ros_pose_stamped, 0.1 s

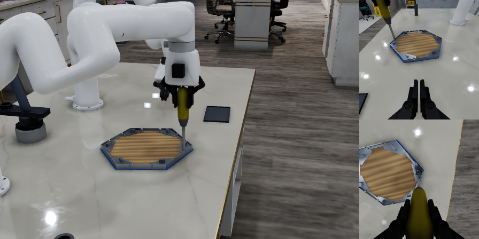R 548 -16 188, 1 -1 -100, 100 -3 1, 34. L 409 276 94, 0 -85 -52, -100 0 0, 4. Camera 814 -1153 620, -22 89 -39, 97 23 -2
right_pose: {position: {x: 0.5482, y: -0.0165, z: 0.1877}, orientation: {x: 0.717, y: 0.697, z: -0.001, w: 0.008}}
right_gripper: {position: 0.0340}
left_pose: {position: {x: 0.4086, y: 0.2761, z: 0.0939}, orientation: {x: 0.616, y: -0.617, z: 0.347, w: 0.345}}
left_gripper: {position: 0.0040}

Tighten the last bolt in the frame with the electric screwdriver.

right_pose: {position: {x: 0.5482, y: -0.0174, z: 0.1867}, orientation: {x: 0.832, y: 0.555, z: -0.002, w: 0.008}}
right_gripper: {position: 0.0003}
left_pose: {position: {x: 0.4086, y: 0.2760, z: 0.0940}, orientation: {x: 0.616, y: -0.617, z: 0.347, w: 0.345}}
left_gripper: {position: 0.0070}
